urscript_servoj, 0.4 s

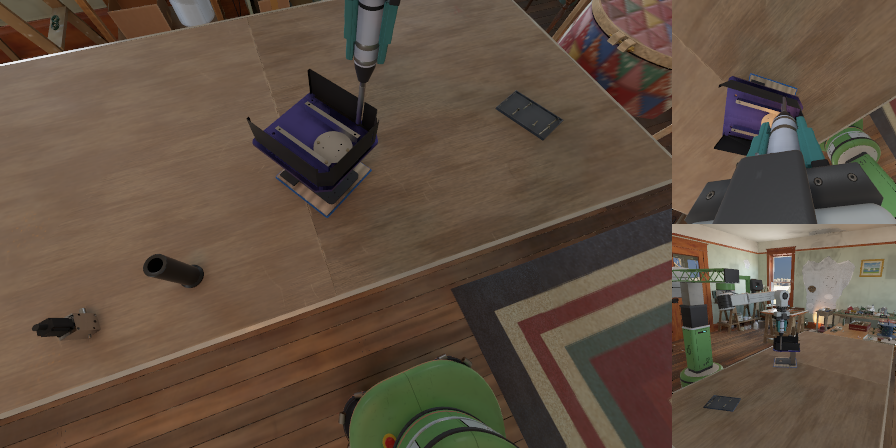R joints 49 96 -81 113 100 -95 97, 827 6 274, 0 0 -100, -52 -85 0, 36. Torso joints 374. Base. Head -20 68. Camera 495 176 510, 34 -13 -93, -34 -94 0
servoj([0.8474, 1.6828, -1.4220, 1.9794, 1.7376, -1.6630, 1.6982])
rq_move(158)
set_torso([0.374])
set_base([0.000, 0.000, 0.0000])
set_head([-0.3503, 1.1949])

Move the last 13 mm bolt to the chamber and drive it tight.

servoj([0.8494, 1.6796, -1.4252, 1.9837, 1.7296, -1.6572, 1.6999])
rq_move(254)
set_base([0.000, 0.000, 0.0001])
set_head([-0.3524, 1.1944])
